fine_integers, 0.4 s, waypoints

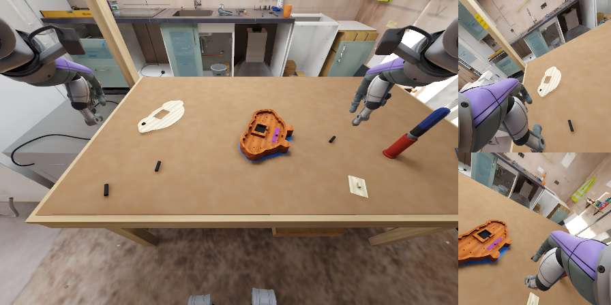R 482 -292 1031, 0 0 -100, 94 -34 0, 20, tips 15 22 124, 15 72 125, 6 44 74, -10 40 66. L 480 291 1032, 0 0 -100, -94 -35 0, 30, tips 16 -15 107, 16 -78 108, 6 -44 74, -10 -40 66. Base. Head 0 50. Camera 180 1 1250, 64 0 -77, 0 -100 0
48197,-29221,103148,-25719,-18013,19,2015,1488,2240,12426,1484,7158,12507,591,4351,7387,-971,4024,6600,47958,29098,103234,-25763,17945,23,3037,1561,-1547,10736,1586,-7806,10764,634,-4362,7413,-1005,-4030,6552,0,0,0,2,8713

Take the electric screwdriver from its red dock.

48192,-29325,103109,-25729,-17983,-5,2057,1491,2153,12423,1479,7138,12503,588,4354,7397,-969,4024,6608,47937,28995,103300,-25753,17937,32,2994,1557,-1541,10742,1563,-7816,10765,635,-4363,7423,-1007,-4029,6561,677,-4068,-7,0,8709
